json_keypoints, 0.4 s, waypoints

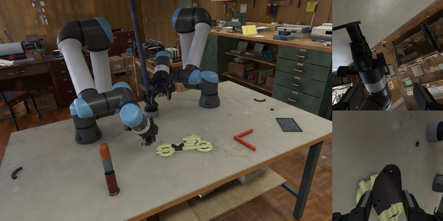R 416 -157 880, -52 42 -74, -56 48 67, 46. L 389 -84 1038, 75 -42 -50, 61 73 30, 76. Camera 1285 -443 1445, -83 35 -44, 42 90 -7
{"right": {"points": [479.3, -207.2, 969.4, 434.8, -172.8, 858.4, 397.8, -141.2, 902.5]}, "left": {"points": [298.2, -33.2, 1098.0, 418.1, -48.7, 1052.2, 359.3, -119.3, 1023.3]}}

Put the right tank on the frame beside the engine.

{"right": {"points": [526.2, -208.9, 957.1, 442.7, -147.4, 890.6, 427.5, -136.5, 943.2]}, "left": {"points": [298.1, -33.0, 1098.0, 418.0, -48.7, 1052.3, 359.2, -119.2, 1023.4]}}
